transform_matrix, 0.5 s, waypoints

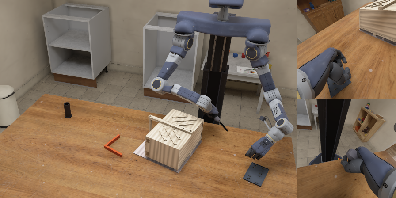R 214 -6 90, -21 -21 -96, -78 62 3, 0, tips 35 64 103, 20 38 68, 5 36 68, -10 33 63, -22 31 61. L 479 261 79, -18 -34 -92, -86 51 -2, 5, tips 17 -32 106, 18 -62 107, 6 -43 74, -10 -40 66, -21 -39 59. Base. Camera 1864 79 1230, -81 -23 -53, -28 96 2
right matrix: -0.588 -0.782 -0.206 0.214 -0.755 0.622 -0.207 -0.006 0.290 0.034 -0.956 0.090; gripper: 0.000; thumb: 0.035 0.064 0.103; index: 0.020 0.038 0.068; middle: 0.005 0.036 0.068; ring: -0.010 0.033 0.063; little: -0.022 0.031 0.061
left matrix: -0.480 -0.858 -0.181 0.479 -0.787 0.513 -0.343 0.261 0.387 -0.022 -0.922 0.079; gripper: 0.005; thumb: 0.017 -0.032 0.106; index: 0.018 -0.062 0.107; middle: 0.006 -0.043 0.074; ring: -0.010 -0.040 0.066; little: -0.021 -0.039 0.059
base: 0.000 0.000 0.000

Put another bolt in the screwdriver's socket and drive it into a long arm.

right matrix: -0.589 -0.783 -0.202 0.214 -0.757 0.622 -0.203 -0.006 0.284 0.034 -0.958 0.090; thumb: 0.034 0.064 0.102; index: 0.021 0.045 0.059; middle: 0.005 0.044 0.060; ring: -0.010 0.043 0.053; little: -0.023 0.041 0.047
left matrix: 0.017 -0.994 0.109 0.544 -0.972 -0.042 -0.230 0.308 0.234 -0.102 -0.967 0.049; thumb: 0.017 -0.033 0.106; middle: 0.006 -0.044 0.074; ring: -0.010 -0.040 0.065; little: -0.022 -0.039 0.059
